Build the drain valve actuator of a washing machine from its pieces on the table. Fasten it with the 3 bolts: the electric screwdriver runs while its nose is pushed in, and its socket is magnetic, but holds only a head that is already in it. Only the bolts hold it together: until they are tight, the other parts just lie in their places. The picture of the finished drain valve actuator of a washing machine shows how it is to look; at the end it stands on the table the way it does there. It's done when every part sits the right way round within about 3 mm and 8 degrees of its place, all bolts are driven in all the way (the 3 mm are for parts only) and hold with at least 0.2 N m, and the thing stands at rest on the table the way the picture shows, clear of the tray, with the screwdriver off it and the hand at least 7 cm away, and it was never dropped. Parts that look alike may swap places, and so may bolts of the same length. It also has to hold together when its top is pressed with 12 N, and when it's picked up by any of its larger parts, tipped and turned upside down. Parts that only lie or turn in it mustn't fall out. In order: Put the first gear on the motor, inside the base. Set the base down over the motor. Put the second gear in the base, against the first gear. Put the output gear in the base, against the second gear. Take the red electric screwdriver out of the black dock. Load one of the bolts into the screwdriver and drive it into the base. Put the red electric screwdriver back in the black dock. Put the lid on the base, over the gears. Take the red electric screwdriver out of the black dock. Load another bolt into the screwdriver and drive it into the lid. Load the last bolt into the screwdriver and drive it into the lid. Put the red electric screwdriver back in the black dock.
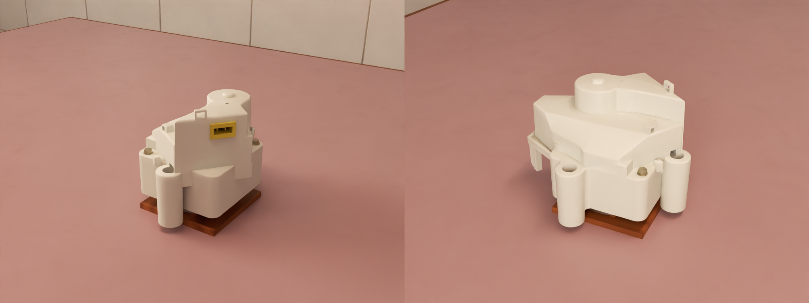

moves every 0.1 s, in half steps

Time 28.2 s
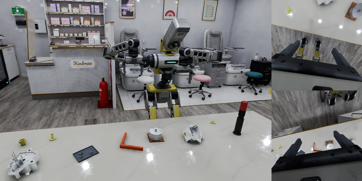C520 R497581550500600500598500520110e448550598 L581593540500600500402500480110e646550570

hold
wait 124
L503502499500500500460
L508506498500496500460
L520516497500492500460
L537530495500488500460
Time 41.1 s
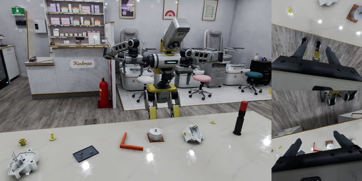C520 R497581550500600500598500520110e448550598 L584595540500600500403500476050e648551570

L553542490500482500460
L568552487500476500483
L578558485500474500500
L581560484500472500500
L581562484500472500500
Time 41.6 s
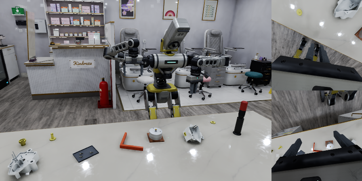C520 R497581550500600500598500520110e448550598 L604610536500600500411500454018e663559575

L581562484500472500500
L581562484500472500500
L581562484500472500500
L581562484500472500500
L581562484500472500500
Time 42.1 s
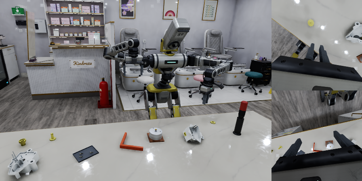C520 R497581550500600500598500520110e448550598 L624626532499600500425500434018e676568583

L580562486500472500500
L580562486501472498500
L579562483499472497500
L579562483498472499500
L579562483500474500500
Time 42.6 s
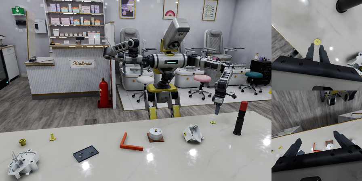C520 R497581550500600500598500520110e448550598 L648645528500600500447500415018e682575589

L571556486500476500500
L558544490498480499500e503512506
L538530493498486499500
L522516496498492499500
L510508498
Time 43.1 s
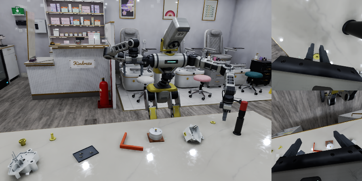C520 R497581550500600500598500520110e448550598 L660654525500600500459500409018e682579591

hold
hold
hold
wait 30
L497500501
L488500501500502500500
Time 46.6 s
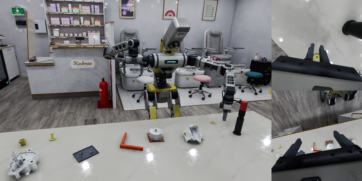C520 R497581550500600500598500520110e448550598 L660654525500600499459500409018e683579591

L476502503500506500500
L455504508502510501500
L440506511502514501500
L437506512500514500500
L445508509500512500500
